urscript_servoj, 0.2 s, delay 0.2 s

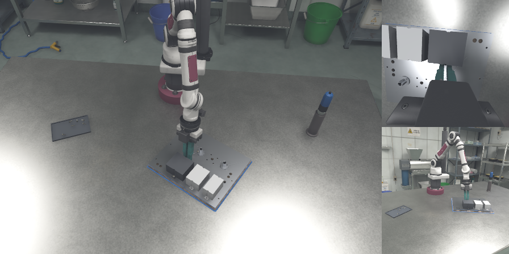R joints -16 36 120 -30 15 67, 382 87 36, 23 -3 -97, -49 -87 -9, 6. Camera 1034 167 965, -65 -7 -76, -10 99 0
servoj([-0.2833, 0.6236, 2.1018, -0.5205, 0.2627, 1.1778])
rq_move(235)

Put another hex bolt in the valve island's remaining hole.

servoj([-0.2836, 0.6346, 2.1013, -0.5406, 0.2517, 1.2042])
rq_move(254)
